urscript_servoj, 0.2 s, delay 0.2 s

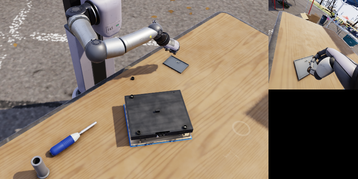R joints 98 24 83 114 -103 -49 61, 387 154 848, -24 19 -95, 72 69 -5, 0, tips 15 33 90, 16 43 92, 6 37 55, -9 35 50. Torso joints 639. Base. Camera 1043 -679 1788, -48 43 -77, 66 75 1
servoj([1.7155, 0.4102, 1.4442, 1.9876, -1.7980, -0.8551, 1.0561])
rq_move(255)
set_thumb([0.015, 0.033, 0.090])
set_index([0.016, 0.043, 0.092])
set_middle([0.006, 0.037, 0.055])
set_ring([-0.009, 0.035, 0.050])
set_torso([0.639])
set_base([0.000, 0.000, 0.0000])

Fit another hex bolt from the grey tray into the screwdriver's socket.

servoj([1.7745, 0.4206, 1.5057, 1.9813, -1.6876, -0.9065, 1.0139])
set_thumb([0.015, 0.035, 0.089])
set_index([0.017, 0.041, 0.090])
set_torso([0.635])
